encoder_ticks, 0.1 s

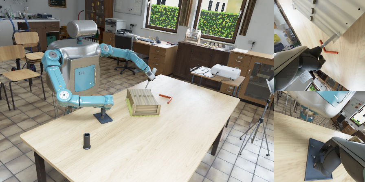R joints 56 17 -68 78 87 -88 -81, 382 -48 18, -7 -8 -99, -71 71 0, 3, tips 18 34 106, 18 60 108, 7 44 74. L joints 39 76 -38 117 26 -93 -9, 434 550 211, -15 89 -42, -86 10 50, 0, tips 37 -65 102, 19 -34 72, 5 -34 71. Torso joints 289. Base. Camera 1308 -997 841, -51 76 -40, 80 59 10
2687,2246,1279,2938,3039,1043,1129,3,18,34,106,18,60,108,7,44,74,2490,2914,1620,3382,2346,994,1949,0,37,-65,102,19,-34,72,5,-34,71,289,0,0,2048

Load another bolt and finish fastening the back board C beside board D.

2687,2247,1279,2938,3039,1043,1129,3,18,34,107,18,60,108,7,44,74,2480,2917,1618,3385,2345,1001,1960,0,34,-69,100,21,-43,55,6,-42,55,290,0,0,2048
